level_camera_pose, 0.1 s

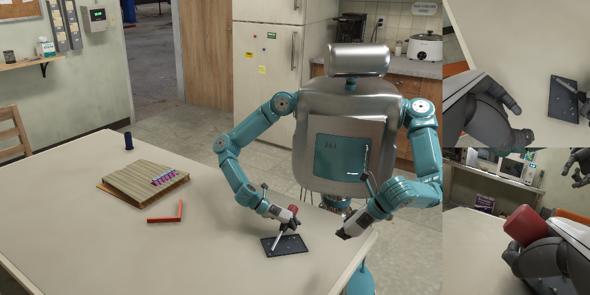R 248 880 1138, 52 84 12, 63 -29 -72, 0, tips 35 65 102, 20 39 66, 6 39 65. L 351 721 937, -10 68 73, 66 -50 55, 14, tips 15 -26 124, 15 -68 125, 7 -44 74. Base. Camera 899, -1 43 90, 100 3 0
R562720534552584512563471428000t500500500i500500500m500500500 L588680484490568573566450555014t500500500i500500500m500500500 B500500500

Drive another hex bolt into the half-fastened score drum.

R561721534551585512564472429000t500502499i501508491m500508492
